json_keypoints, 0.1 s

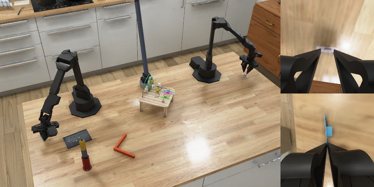R 270 -763 17, 7 -27 -96, -25 93 -28, 0. L 181 728 37, 0 0 -100, -99 -14 0, 28. Camera 1589 -671 1310, -73 28 -63, 37 93 -1
{"right": {"points": [261.1, -730.3, 132.4, 272.3, -772.8, 20.2, 267.2, -753.9, 14.4]}, "left": {"points": [180.6, 728.0, 156.7, 157.0, 724.5, 36.7, 204.2, 731.3, 36.7]}}

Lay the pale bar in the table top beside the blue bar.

{"right": {"points": [261.1, -730.1, 132.4, 272.3, -772.7, 20.2, 267.2, -753.7, 14.4]}, "left": {"points": [180.4, 728.3, 154.8, 157.0, 724.9, 34.7, 204.0, 731.6, 34.8]}}
